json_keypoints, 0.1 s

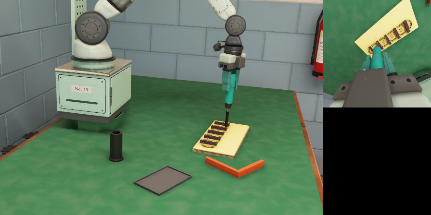R 497 55 187, 0 0 -100, -55 -83 0, 34. Camera 577 -1386 552, -21 93 -31, 97 24 4
{"arm": {"points": [496.7, 55.7, 307.1, 511.4, 77.8, 187.0, 481.7, 32.8, 187.2]}}

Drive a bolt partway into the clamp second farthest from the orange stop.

{"arm": {"points": [496.8, 55.6, 307.2, 502.2, 63.4, 187.2, 491.0, 46.4, 187.3]}}
